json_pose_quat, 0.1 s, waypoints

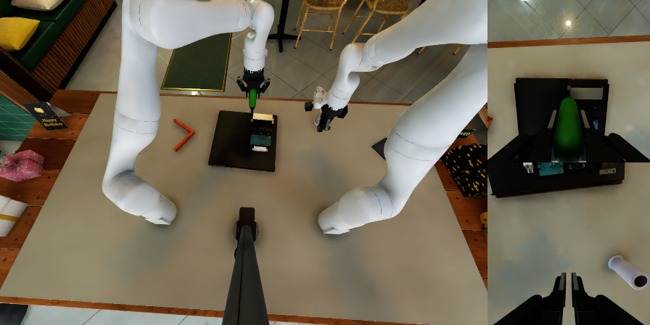R 418 -291 141, 0 0 -100, 99 -16 0, 8. L 545 -1 181, 4 -1 -100, -4 -100 1, 31. Camera -98 3 805, 45 2 -89, 5 -100 0
{"right": {"position": [0.418, -0.291, 0.141], "rotation": [0.000, -0.762, -0.647, 0.001], "gripper": 0.008}, "left": {"position": [0.545, -0.001, 0.181], "rotation": [0.005, 1.000, -0.022, 0.018], "gripper": 0.031}}

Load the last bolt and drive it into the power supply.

{"right": {"position": [0.418, -0.290, 0.141], "gripper": 0.009}, "left": {"position": [0.545, -0.001, 0.180], "rotation": [0.010, 1.000, -0.022, 0.018], "gripper": 0.022}}
